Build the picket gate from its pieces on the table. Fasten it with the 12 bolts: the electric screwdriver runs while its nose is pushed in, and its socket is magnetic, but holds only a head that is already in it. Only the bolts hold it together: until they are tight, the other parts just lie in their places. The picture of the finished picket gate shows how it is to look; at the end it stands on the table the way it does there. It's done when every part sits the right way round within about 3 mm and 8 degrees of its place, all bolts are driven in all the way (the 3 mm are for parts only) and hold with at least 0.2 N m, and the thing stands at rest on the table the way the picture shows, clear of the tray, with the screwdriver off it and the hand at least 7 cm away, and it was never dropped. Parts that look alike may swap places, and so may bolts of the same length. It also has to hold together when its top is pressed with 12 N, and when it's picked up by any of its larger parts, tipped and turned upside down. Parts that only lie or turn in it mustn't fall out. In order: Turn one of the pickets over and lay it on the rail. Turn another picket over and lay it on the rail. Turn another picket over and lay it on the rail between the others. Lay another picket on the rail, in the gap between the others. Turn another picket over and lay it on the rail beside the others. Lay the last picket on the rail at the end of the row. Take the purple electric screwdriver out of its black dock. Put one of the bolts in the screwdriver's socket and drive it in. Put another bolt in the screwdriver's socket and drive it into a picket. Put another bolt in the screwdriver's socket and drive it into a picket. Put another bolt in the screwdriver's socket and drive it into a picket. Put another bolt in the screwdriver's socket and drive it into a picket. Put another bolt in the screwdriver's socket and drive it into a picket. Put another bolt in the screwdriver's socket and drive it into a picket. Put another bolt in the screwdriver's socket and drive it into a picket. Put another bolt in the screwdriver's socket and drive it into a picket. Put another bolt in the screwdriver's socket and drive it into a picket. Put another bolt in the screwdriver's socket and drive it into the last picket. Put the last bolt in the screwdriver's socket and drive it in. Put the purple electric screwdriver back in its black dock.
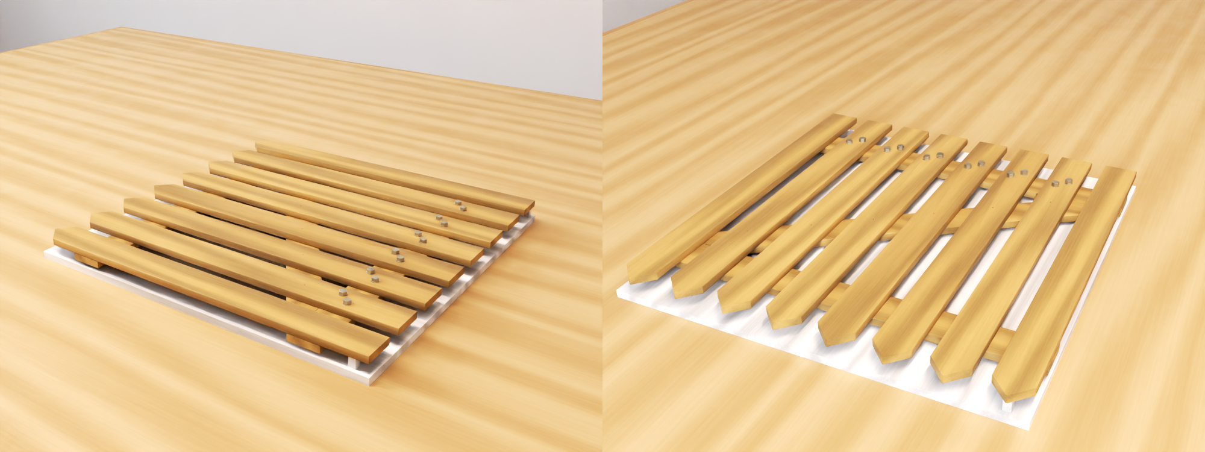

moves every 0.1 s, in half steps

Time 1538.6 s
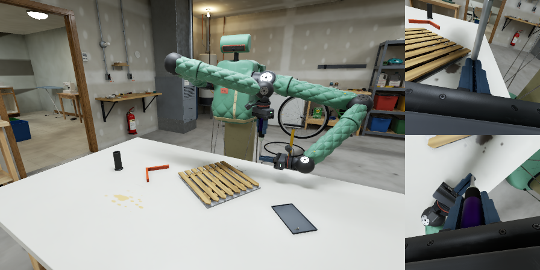C518 R580579491502600500455501589030e465491538 L581614493414506550550499587003e721545522

hold
hold
hold
hold
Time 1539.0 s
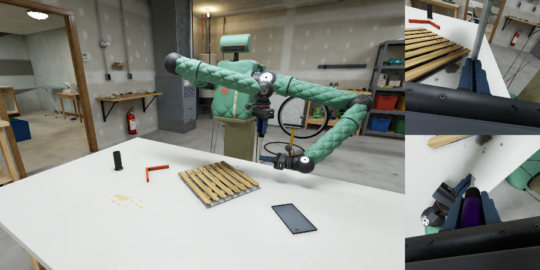C518 R580579491502600501455500589030e465491538 L581614493414506550550499587003e721545522

L498494502502500500514
L500494502502500500506
hold
L499496504500498500496
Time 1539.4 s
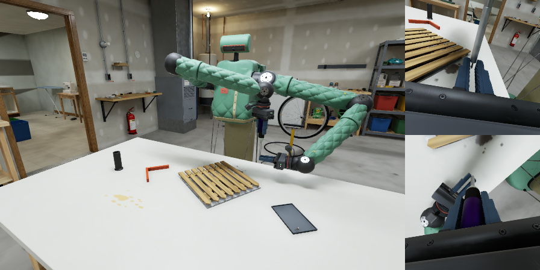C518 R580580491502600501455500589030e465492537 L581613493413505550550498587010e721545522

L497498504500498500497
hold
R500494502 L500498502500500500497
R500490502 L500496502500500500497
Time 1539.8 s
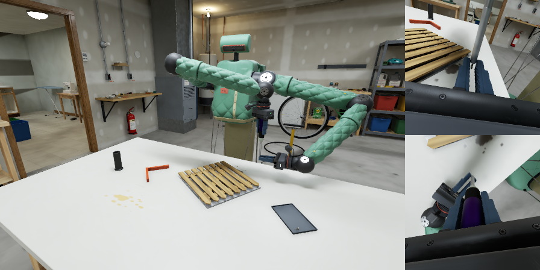C518 R580580491502600500455500589030e465492537 L581613493413505549549498587010e721545522

R499484504 L502496502
R499476504 L506498501
R497466504 L511500498
R489460504 L516500489503500494500
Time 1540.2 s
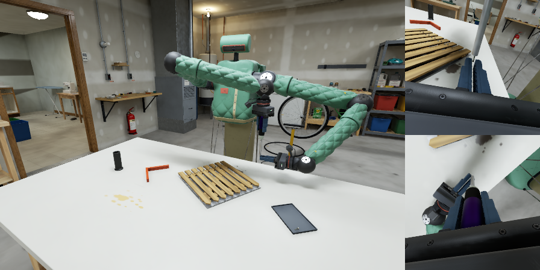C518 R580575491502600500455501589030e464490538 L582613492413505549549498587005e721545522

R476464508 L516496478508500487504
R458476511e469494513 L514492466519496475500
R437488513 L508488455531494461500
R416500516 L502486441544488447500
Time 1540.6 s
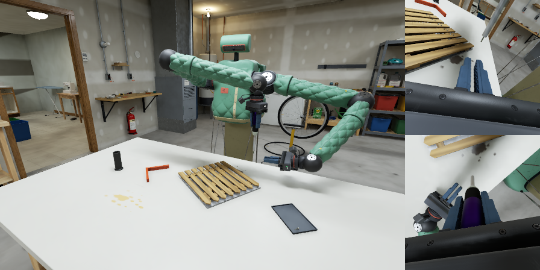C518 R569572493502600500455501589030e457487542 L585612483414516549543471586007e721542522

R405512520 L497488435549484440500
R405518520e431516533 L496488432549480438500
R405524520 L496490430549476438500
R411528519 L498492433549470440500
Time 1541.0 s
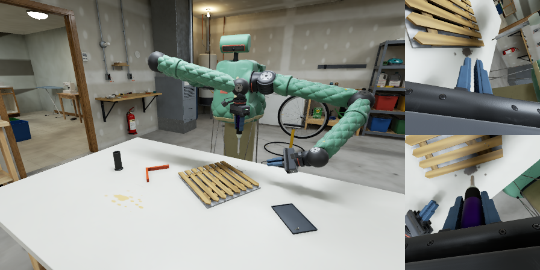C518 R549577497502600500455501589030e440489550 L584611468419537545508430571007e719540518

R411536521500502500500e437526536 L498492429549466438500
R411542519 L498494429548462435500e464498461
R418546516 L497498426546456437500
R437544513 L497500426543452439500
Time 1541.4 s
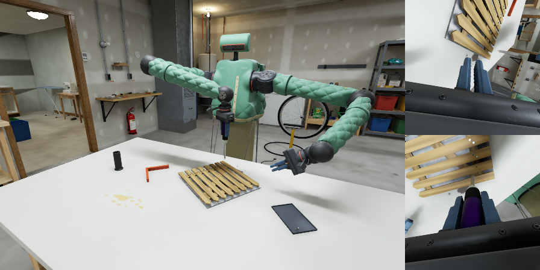C518 R531587500502600500456501590030e426492559 L584611451428558539455419537007e714538512

R457542513 L497502424543448439500
R479526506 L499502425539446442500
R489516504 L501504425534442443503
L499508425532436445500
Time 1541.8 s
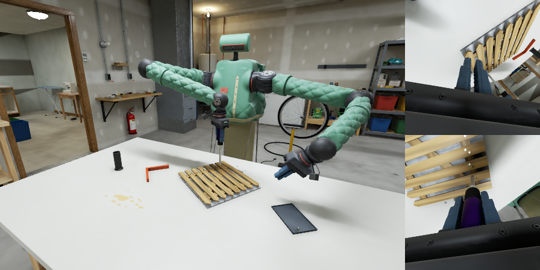C518 R527593500502600500456501590030e422497561 L584613434442576531419442490007e705538504

R499498504 L496510428527436448500e442494449
L498512429525432450500
L501512427523430451500
L500514429518428452500
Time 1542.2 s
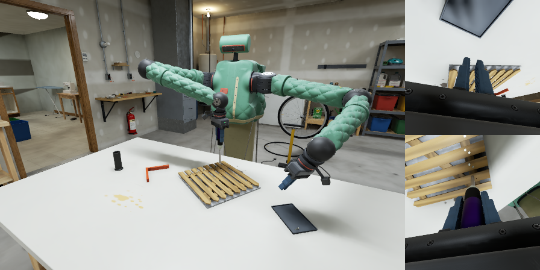C518 R527593501502600500456501590030e422498562 L584616418459589522422479441010e695536495

L500516429514426454500
L502518429510422457500
L502520429507422461500
L502522431503422462500e417498455
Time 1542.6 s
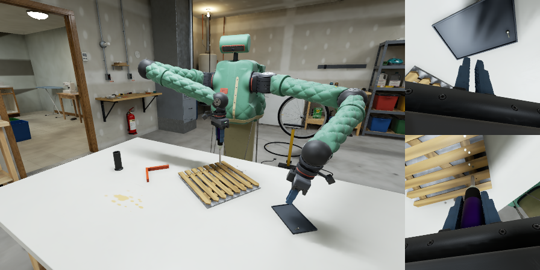C518 R527593501502600500456501590030e422498561 L585620404476596512458501409010e683534487

L500524433498422465500
L499528437495426469500
L501532445494434475500
L501526460493452481500
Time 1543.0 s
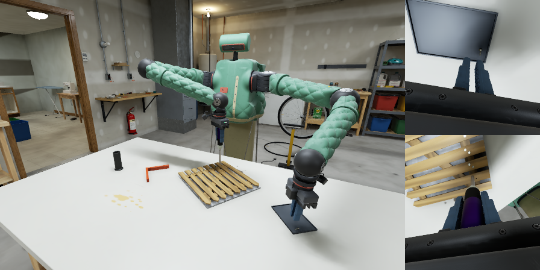C518 R527593501502600500456501590030e422497561 L585626390495600503511503401010e669534480

L502524476494468487500
L499520492497482493500
L498512500
L497504504
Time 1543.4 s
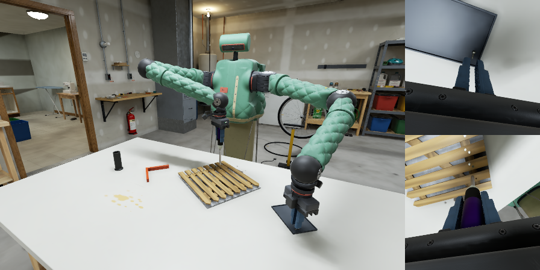C518 R527593501502600500456501590030e422497561 L585631386501600500526500404010e664535478

hold
hold
hold
hold
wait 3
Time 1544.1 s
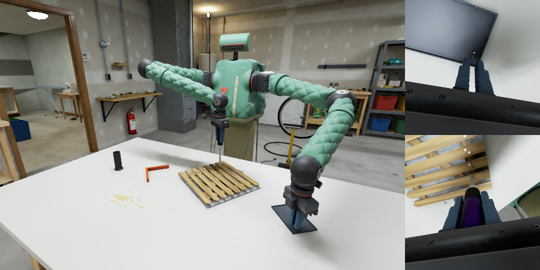C518 R527593501502600500456501590030e422497561 L585631386501600500526500403010e664536478

hold
hold
hold
hold
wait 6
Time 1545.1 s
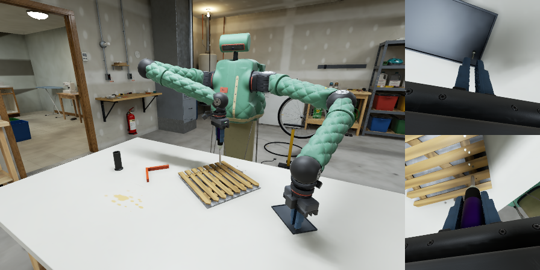C518 R527593501502600500456501590030e422497561 L585631386501600500526500403010e664536478

hold
hold
hold
hold
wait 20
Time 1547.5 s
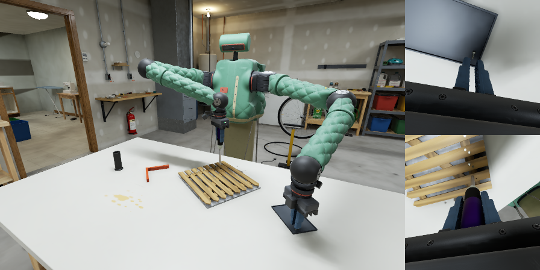C518 R527593501502600500456501590030e422497561 L585631386501600500526500403010e664536478

hold
hold
hold
hold
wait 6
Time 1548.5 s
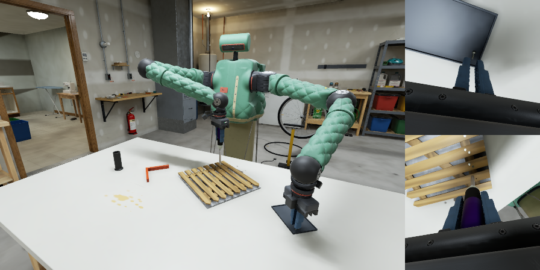C518 R527593501502600500456501590030e422497561 L585631386501600500526500403010e664536478

hold
hold
hold
hold
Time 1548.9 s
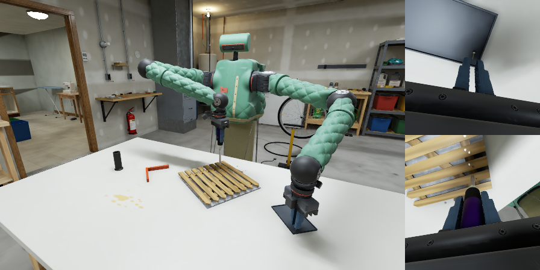C518 R527593501502600500456501590030e422497561 L585631386501600500526500403010e664536478

hold
hold
hold
hold
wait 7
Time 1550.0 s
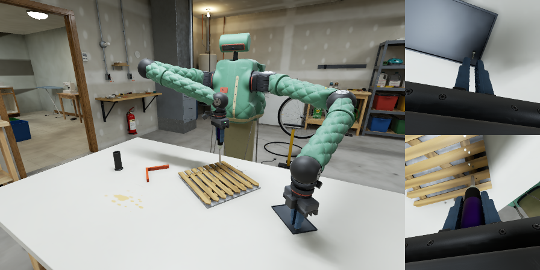C518 R527593501502600500456501590030e422497561 L585631386501600500526500403010e664536478

hold
hold
hold
hold
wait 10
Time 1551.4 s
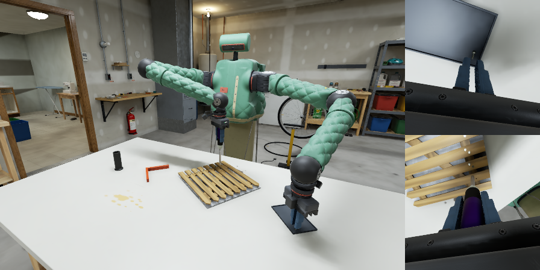C518 R527593501502600500456501590030e422497561 L585631386501600500526500403010e664536478

hold
hold
hold
hold
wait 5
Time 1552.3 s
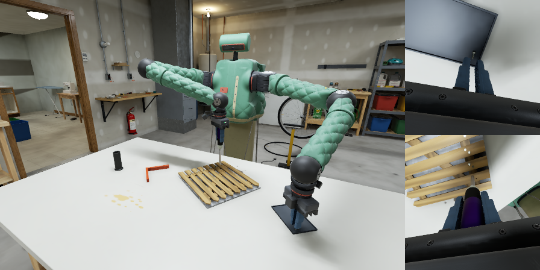C518 R527593501502600500456501590030e422497561 L585631386501600500526500403010e664536478

hold
hold
hold
hold
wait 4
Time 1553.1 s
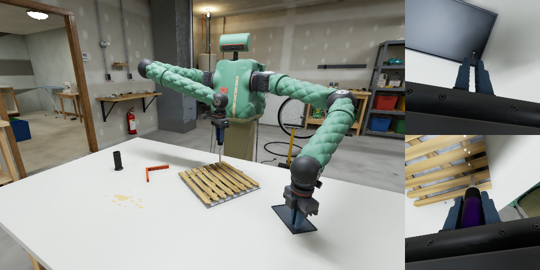C518 R527593501502600500456501590030e422497561 L585631386501600500526500403010e664536478

hold
hold
hold
hold
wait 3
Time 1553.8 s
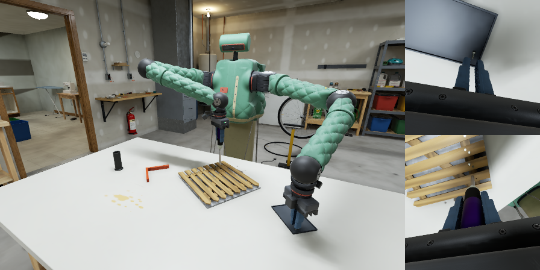C518 R527593501502600500456501590030e422497561 L585631386501600500526500403010e664536478

hold
hold
hold
hold
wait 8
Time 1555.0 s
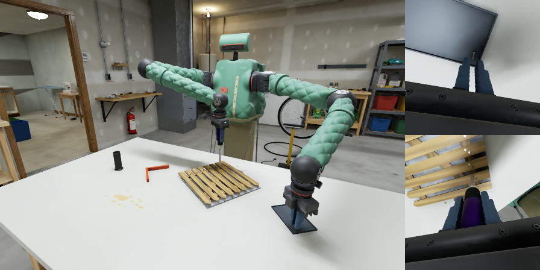C518 R527593501502600500456501590030e422497561 L585631386501600500526500403010e664536478

hold
hold
hold
hold
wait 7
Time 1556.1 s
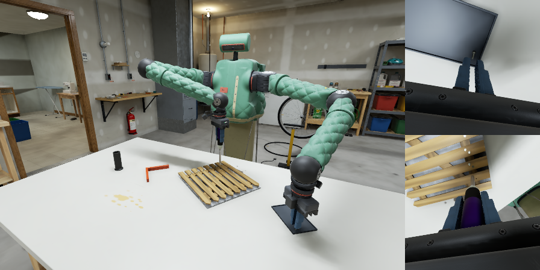C518 R527593501502600500456501590030e422497561 L585631386501600500526500403010e664536478

hold
hold
hold
hold
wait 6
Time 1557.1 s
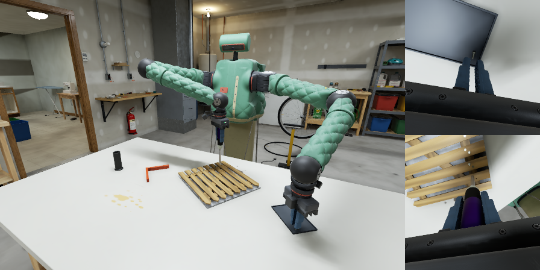C518 R527593501502600500456501590030e422497561 L585631386501600500526500403010e664536478

hold
hold
hold
hold
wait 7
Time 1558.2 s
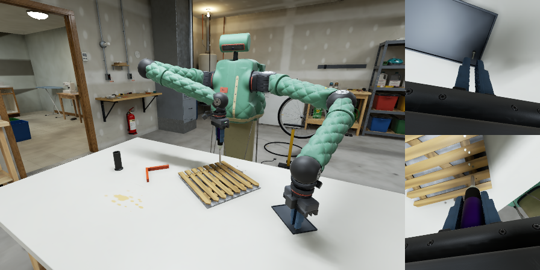C518 R527593501502600500456501590030e422497561 L585631386501600500526500403010e664536478

hold
hold
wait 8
L502496502498500500500
R501498504 L504498503494498499500
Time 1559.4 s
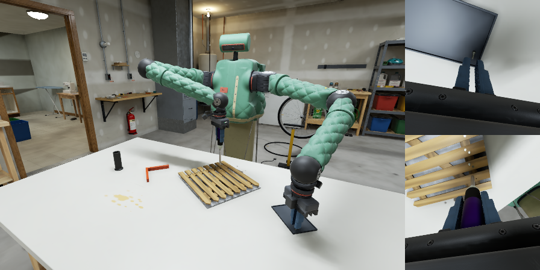C518 R527593501502600500456501590030e422497561 L585631386501600500526500403010e664536478

R505500505 L503500505490498498500
R507502507 L503502505488498498500
R507502507 L505504505486496498500
R503502505 L505504505488496498500
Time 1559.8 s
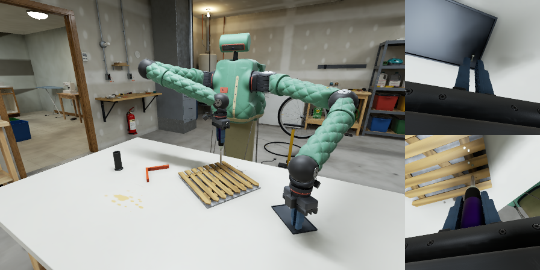C518 R528595501502600500456501590030e423498560 L586633387502600492528492404010e667535479

R500500502 L505504505488496498500
R498500502 L501502504
R498500502 L499504504
R500500502 L499504504
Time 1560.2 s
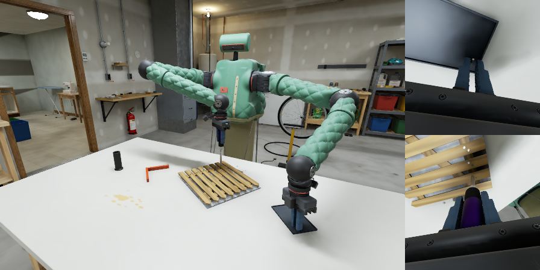C518 R528596501502600500456501590030e423498560 L587634387503599487530486406010e669535480

R500500502
R499502504 L500498502
R499502504
R499500504
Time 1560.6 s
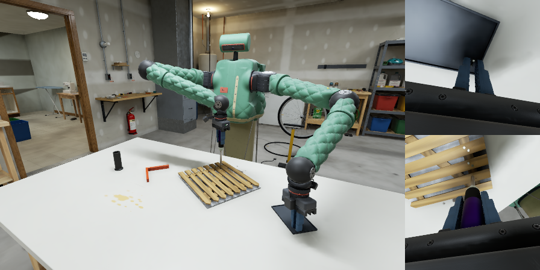C518 R528597501502600500456501590030e423499560 L587635387503599487530487405010e669536480

R500500502
R500500502
R499500504
R499496504
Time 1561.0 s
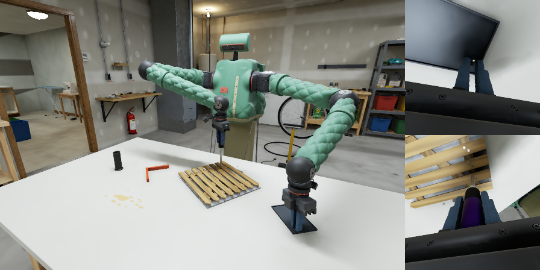C518 R528597501502600500456501590030e423499560 L587635387503599487530487405010e669536480

hold
hold
hold
hold
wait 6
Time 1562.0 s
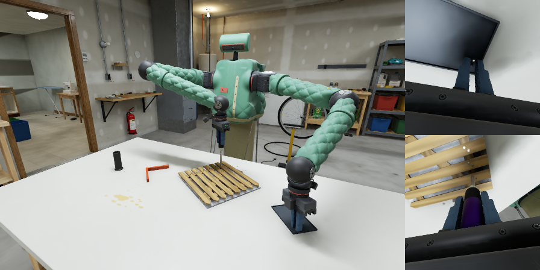C518 R528597501502600500456501590030e423499560 L587635387503599487530487405010e669536480

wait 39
L499494504
hold
hold
hold
L500496502500500500497
L500496502500500500506
hold
hold
hold
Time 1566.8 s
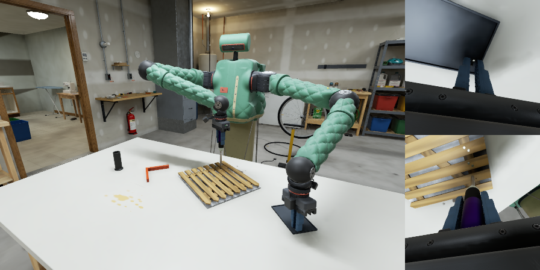C518 R528597501502600500456501590030e423499560 L587635387503599487530487405007e669536480

hold
L500494502500500500497
hold
hold
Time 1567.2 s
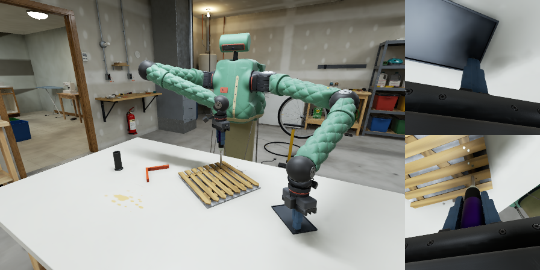C518 R528597501502600500456501590030e423499560 L587634387503599487530487405000e669535480

hold
R500496502502500500500
hold
hold
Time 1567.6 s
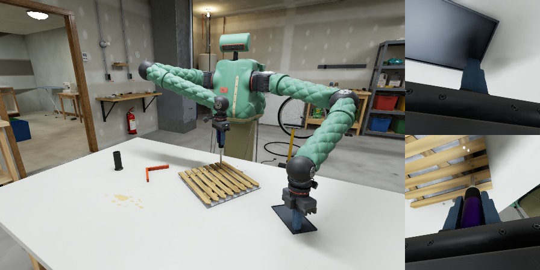C518 R528597501502600501456500590030e423499560 L587635387503599487530487405000e669536480

hold
hold
hold
L499498504
L501498506504500501500
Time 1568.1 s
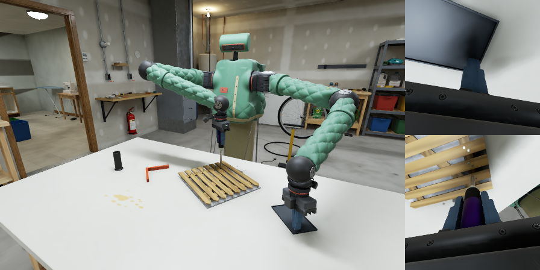C518 R528597501502600500456500590030e423499560 L587635387503599487530487405000e669536480

L501498508508500501500
L500498510510500502500
L498496512512500502500
L500496510512500502500
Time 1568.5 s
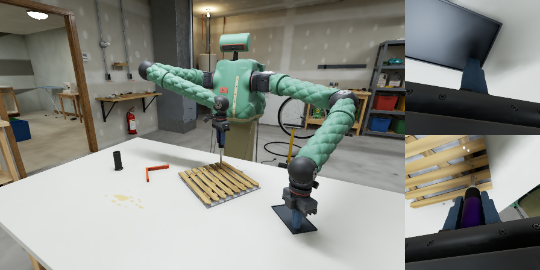C518 R528597501502600501456500590030e423499560 L587635388502600493530493405000e668536480

L501498508510500502500
L501498506506500501500
L501498506504500501511
hold
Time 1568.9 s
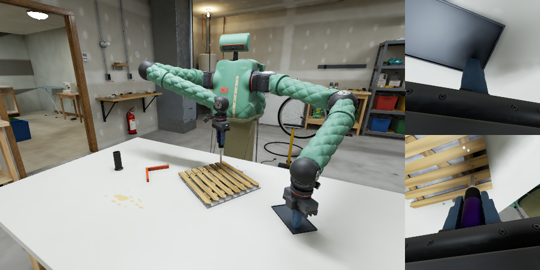C518 R528597501502600501456500590030e423499560 L587635389501600499530499405000e667537479

L500498502
hold
hold
hold
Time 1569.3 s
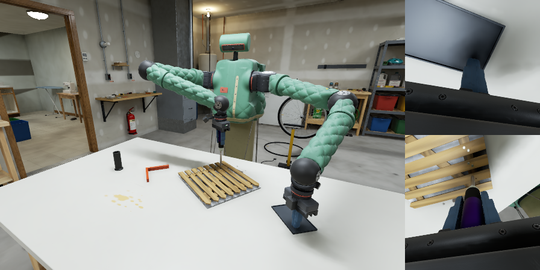C518 R528597501502600501456500590030e423499560 L587635389501600500530500405000e667537479

hold
hold
hold
L498498502
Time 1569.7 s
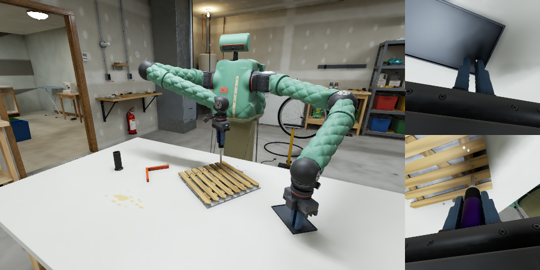C518 R528597501502600501456500590030e423499560 L587635389501600500530500405011e667537479

L496500501
L494500501
L494502501
L491504503
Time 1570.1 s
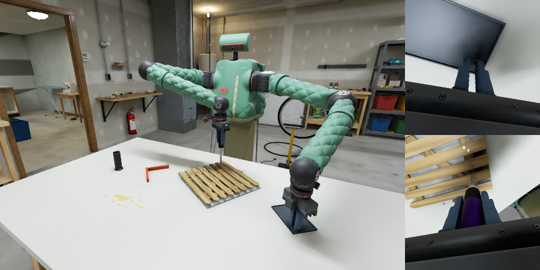C518 R528597501502600500456500590030e423499560 L587635389501600500530500405011e666537479

L491504503
hold
L496506501500500500497
hold
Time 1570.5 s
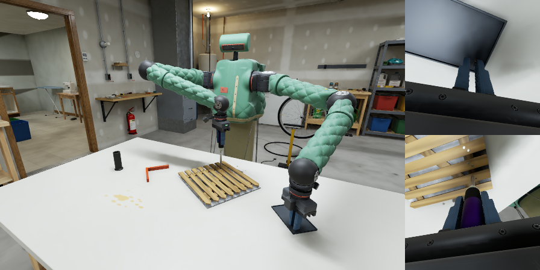C518 R528597501502600501456500590030e423500560 L586635389501600500530500405011e665537479

hold
hold
hold
hold
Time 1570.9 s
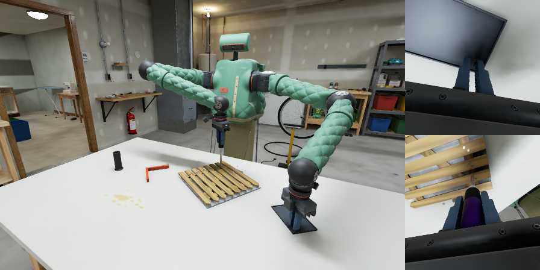C518 R528597501502600501456500590030e423500560 L585635389502600500530499405006e665537479

L497506504500500502497
hold
L499506504
hold
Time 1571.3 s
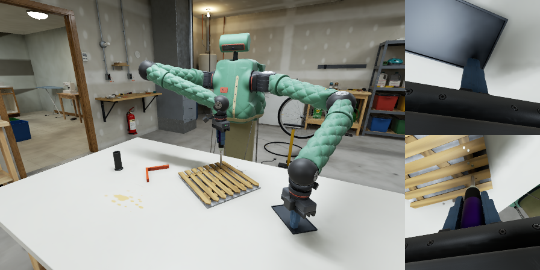C518 R528597501502600500456501590030e423500560 L585635389501600500530500405000e665537479

hold
hold
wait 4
L499504504
L499498504
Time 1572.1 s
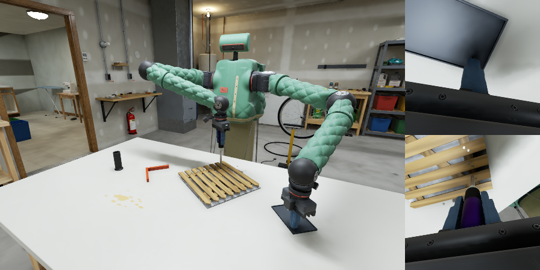C518 R528597501502600501456500590030e423500560 L585635389501600500530500405000e665537479

L500492502
L500478502500502500500
L499460506500508500500
L496452513502520502500
